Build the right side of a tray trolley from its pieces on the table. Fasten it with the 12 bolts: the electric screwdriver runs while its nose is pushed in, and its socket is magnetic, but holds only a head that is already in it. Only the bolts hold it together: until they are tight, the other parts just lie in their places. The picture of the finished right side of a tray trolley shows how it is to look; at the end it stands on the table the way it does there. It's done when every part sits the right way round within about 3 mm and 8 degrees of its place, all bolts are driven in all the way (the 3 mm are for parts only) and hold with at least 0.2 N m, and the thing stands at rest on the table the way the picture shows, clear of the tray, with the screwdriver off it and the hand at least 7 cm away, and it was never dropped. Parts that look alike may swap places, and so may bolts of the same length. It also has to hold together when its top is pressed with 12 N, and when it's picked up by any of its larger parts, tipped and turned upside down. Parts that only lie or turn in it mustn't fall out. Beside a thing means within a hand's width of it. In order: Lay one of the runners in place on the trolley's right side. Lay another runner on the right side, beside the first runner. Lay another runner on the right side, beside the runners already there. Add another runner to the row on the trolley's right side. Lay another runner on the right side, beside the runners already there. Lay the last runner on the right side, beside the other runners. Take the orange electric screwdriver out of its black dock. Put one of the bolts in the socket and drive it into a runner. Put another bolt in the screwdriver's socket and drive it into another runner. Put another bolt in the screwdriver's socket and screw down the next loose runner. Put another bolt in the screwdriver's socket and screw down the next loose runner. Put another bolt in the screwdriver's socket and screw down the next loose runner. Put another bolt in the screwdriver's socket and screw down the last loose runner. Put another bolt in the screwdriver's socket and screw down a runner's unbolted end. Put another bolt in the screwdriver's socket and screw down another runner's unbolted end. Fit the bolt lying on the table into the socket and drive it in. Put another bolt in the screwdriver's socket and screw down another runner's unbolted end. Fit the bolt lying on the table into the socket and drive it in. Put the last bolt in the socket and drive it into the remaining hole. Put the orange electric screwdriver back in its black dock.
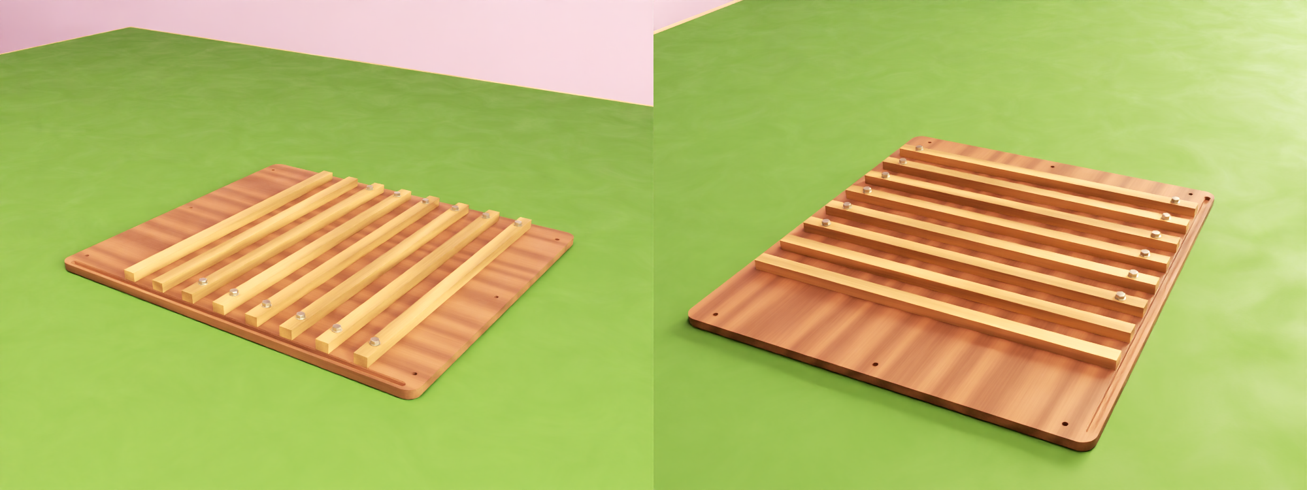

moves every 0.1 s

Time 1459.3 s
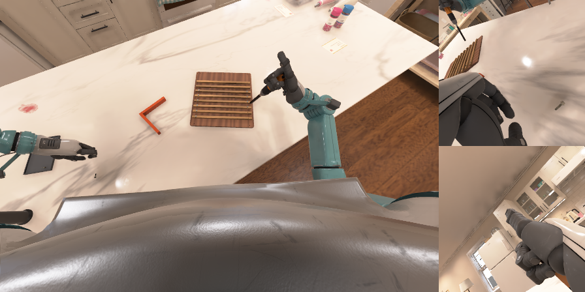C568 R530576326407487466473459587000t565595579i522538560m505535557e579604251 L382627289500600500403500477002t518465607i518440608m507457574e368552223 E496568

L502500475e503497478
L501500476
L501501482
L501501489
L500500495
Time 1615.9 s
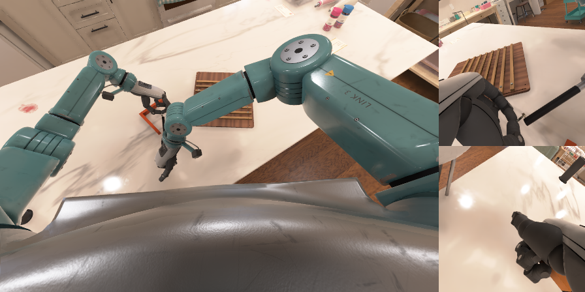C568 R463631284519598496410515459000t555600578i522540559m505536562e539550308 L445623335510594468404500470000t517461606i520449607m507455563e401576277 E496568

hold
hold
hold
Lt501495498i500505498
hold
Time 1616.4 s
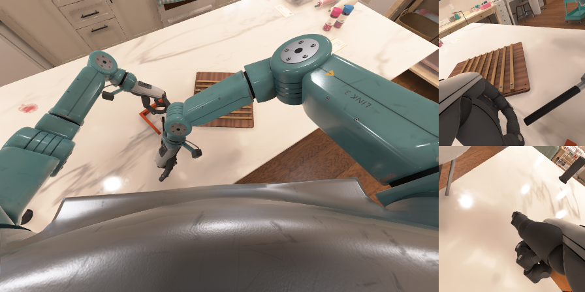C568 R463631284519598496410515459000t555600578i522540559m505536562e539550308 L445623335510594468404500470000t517460606i519450607m507455563e401576277 E496568

hold
Lt501494497
hold
hold
hold
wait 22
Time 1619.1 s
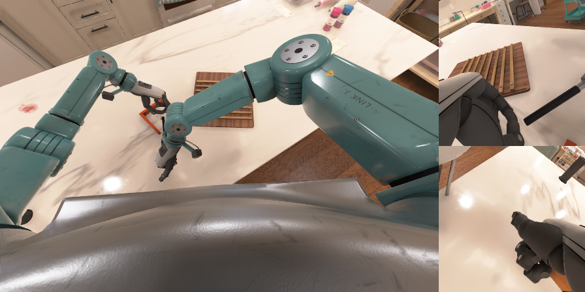C568 R463631284519598496410515459000t555600578i522540559m505536562e539550308 L445623335510594468404500470000t517460606i519450607m507455562e401576277 E496568

R501499497
R503499492e505504500
R504498485
R505497479e507508500
R506497476500500501500e508511499
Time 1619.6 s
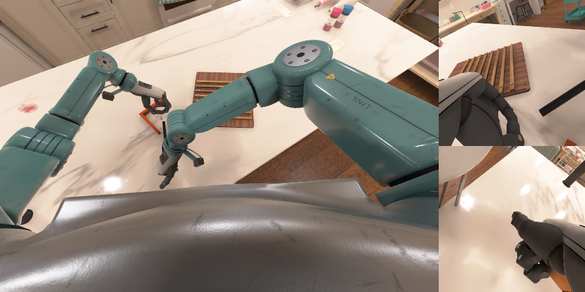C568 R465630276519598495410515459000t555600578i522540559m505536562e541553308 L445623335510594468404500470000t517460606i519450607m507455562e401576277 E496568

R507497475e508513498
R506497478e506511498
R504498483e504510498
R502498490
hold
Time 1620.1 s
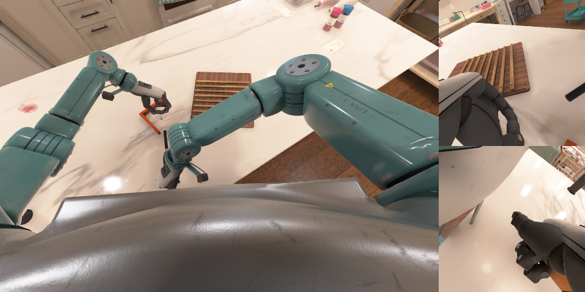C568 R467629267518598495410515459000t555600578i522540559m505536562e543558306 L445623335510594468404500470000t517460606i519450607m507455562e401576277 E496568

R500499499
hold
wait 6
L499500498500501500500
L496501497501501500500
L492502494503502500500
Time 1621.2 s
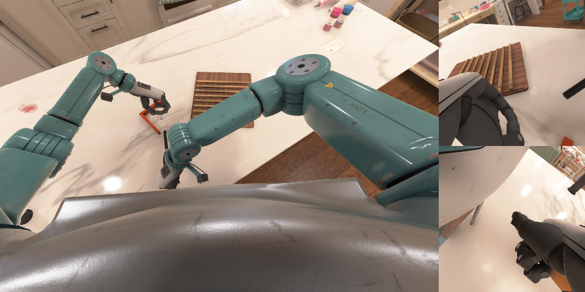C568 R467629267518598495410515459000t555600578i522540559m505536562e543558306 L444623334510595469404500472000t517460606i519450607m507455562e401576277 E496568

L487503491504503500500
L483505488505504500500
L481505486506504500500
L479506484507505501500
L479506484507505501500
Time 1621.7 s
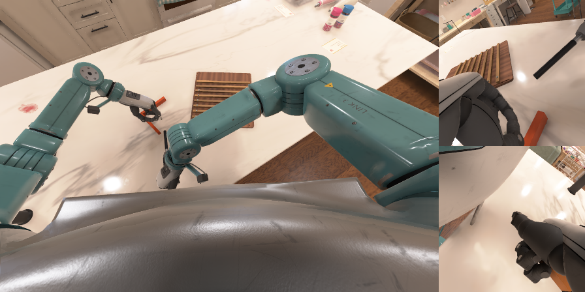C568 R467629267518598495410515459000t555600578i522540559m505536562e543558306 L434626327507598479402502480000t517460606i519450607m507455562e393577268 E496568

L479505484507505500500
L479505484507505499500e483495480
L478506484507505500500
L479506484506505500500
L479506485506505499500
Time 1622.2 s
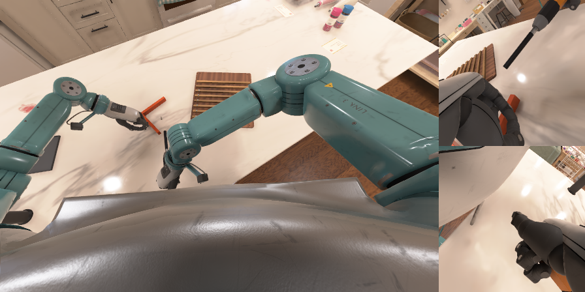C568 R467629267518598495410514459000t555600578i522540559m505536562e543558306 L422629319506599492401505489000t517460606i519450607m507455562e384575256 E496568

L479507485506505499500
L482508486506504500500
L485508489505503500500
L490509493503502500500
L494511496502501500500
